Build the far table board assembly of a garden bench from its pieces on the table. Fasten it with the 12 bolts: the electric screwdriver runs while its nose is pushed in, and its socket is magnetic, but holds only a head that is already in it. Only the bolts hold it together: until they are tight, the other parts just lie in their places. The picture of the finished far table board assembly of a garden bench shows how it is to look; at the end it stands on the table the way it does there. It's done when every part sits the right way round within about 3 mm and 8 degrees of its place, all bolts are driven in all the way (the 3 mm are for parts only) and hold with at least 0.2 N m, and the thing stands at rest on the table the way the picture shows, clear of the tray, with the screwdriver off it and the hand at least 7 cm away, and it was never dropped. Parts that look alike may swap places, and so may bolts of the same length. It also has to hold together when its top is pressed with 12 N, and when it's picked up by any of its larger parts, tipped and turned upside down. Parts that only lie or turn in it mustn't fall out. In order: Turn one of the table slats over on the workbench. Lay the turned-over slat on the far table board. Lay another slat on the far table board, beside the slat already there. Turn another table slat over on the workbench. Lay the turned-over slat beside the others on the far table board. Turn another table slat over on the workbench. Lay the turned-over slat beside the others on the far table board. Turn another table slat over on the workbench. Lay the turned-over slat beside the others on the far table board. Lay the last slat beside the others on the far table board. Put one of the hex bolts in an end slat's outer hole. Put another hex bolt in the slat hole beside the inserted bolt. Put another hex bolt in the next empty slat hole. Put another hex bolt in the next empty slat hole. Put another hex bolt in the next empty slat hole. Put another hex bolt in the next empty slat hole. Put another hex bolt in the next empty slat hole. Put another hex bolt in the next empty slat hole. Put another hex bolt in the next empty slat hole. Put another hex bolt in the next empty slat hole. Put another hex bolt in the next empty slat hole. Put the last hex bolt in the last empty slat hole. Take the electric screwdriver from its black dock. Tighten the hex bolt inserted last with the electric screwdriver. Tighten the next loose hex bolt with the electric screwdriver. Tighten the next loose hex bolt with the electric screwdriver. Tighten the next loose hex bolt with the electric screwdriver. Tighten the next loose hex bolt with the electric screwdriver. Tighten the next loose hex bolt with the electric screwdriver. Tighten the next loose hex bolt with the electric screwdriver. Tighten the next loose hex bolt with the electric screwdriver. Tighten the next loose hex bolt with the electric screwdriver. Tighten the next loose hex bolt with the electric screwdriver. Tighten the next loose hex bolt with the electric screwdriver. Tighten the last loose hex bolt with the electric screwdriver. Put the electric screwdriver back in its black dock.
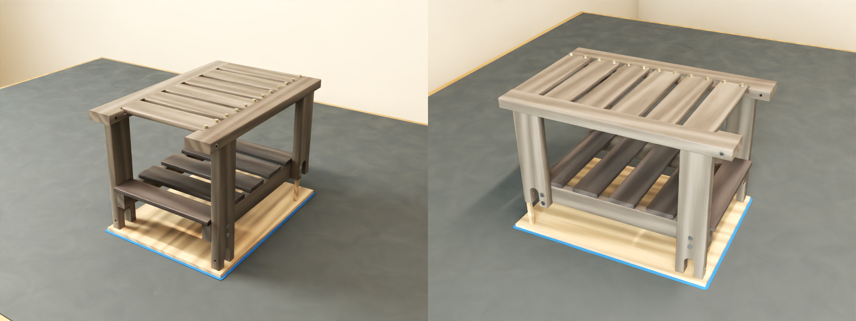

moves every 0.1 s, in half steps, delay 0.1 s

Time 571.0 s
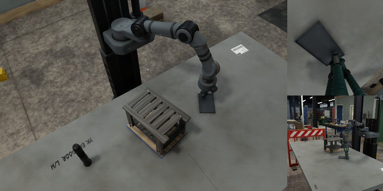C553 R572807471500599512400501495005e541689484

R500500500
hold
hold
hold
R500498500
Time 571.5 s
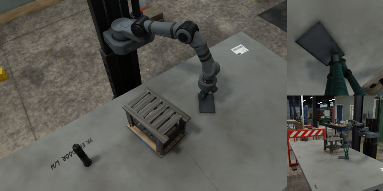C553 R572807471500599512400501495013e541689484

R498494499
R492482491494500501500
R483470479487500500500
R477468474484500501500
R475476473484500501500
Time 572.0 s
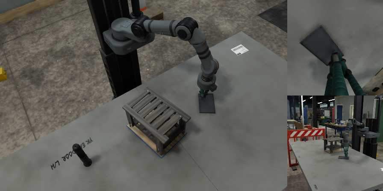C553 R569802467500600504400500495013e539682485

R483488482
hold
hold
hold
hold
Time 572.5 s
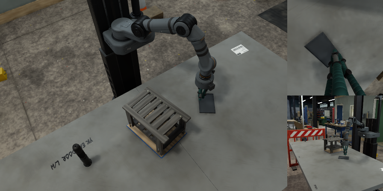C553 R567800465500600500400500495013e538679485

hold
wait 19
R506502505498500499504
R518508516
R529514525500498500500
R534518528500496500500
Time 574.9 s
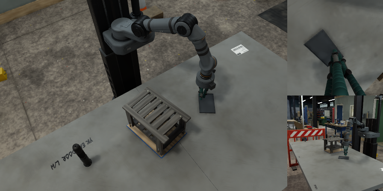C553 R570802468500600500400500495013e541681488

R527520524
R516518512
R506516505
R502514501
R502512501
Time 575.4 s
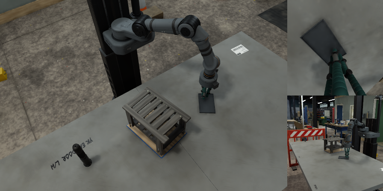C553 R574806471500600500400500494017e544685490

R500508500
R500506500
hold
hold
hold
R498502499499500502491
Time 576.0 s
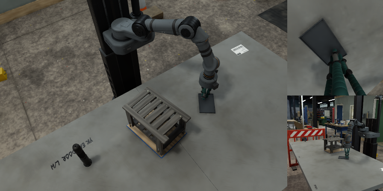C553 R574807471500600500400500494017e544686490

hold
R500502500
hold
hold
hold
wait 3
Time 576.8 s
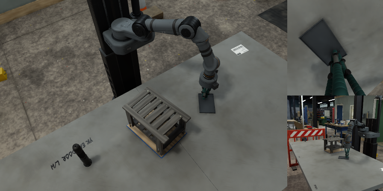C553 R574808471500600499400500494009e545687490

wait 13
R497494500501498498500
R490478497501498496500
R478458496502498491500
R461438492505498484500
R445428490509496479500
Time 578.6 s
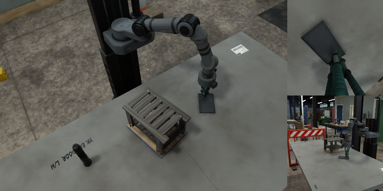C553 R571801471505600500400505492009e538676488

R434426487510496475500
R431428485508496473500e387428453
R429430483508496473500
R427432487511494473500
R427432489510494470500
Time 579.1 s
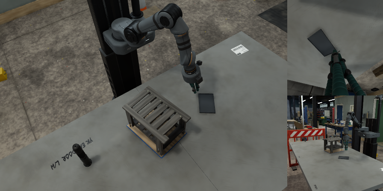C553 R553782467528596506405528490009e509657478

R427432489509494469500
R426434488510494467500
R423438486510494467500
R419444483510494465500
R417448484510494465500
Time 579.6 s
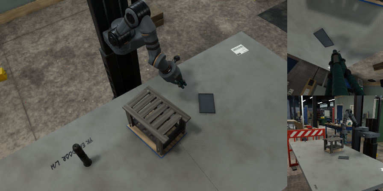C553 R533764463553584514417555488009e474649472

R412454483509494462500
R409460483509494462500
R405468482509494462500
R402474483509494459500
R401480481507494458500
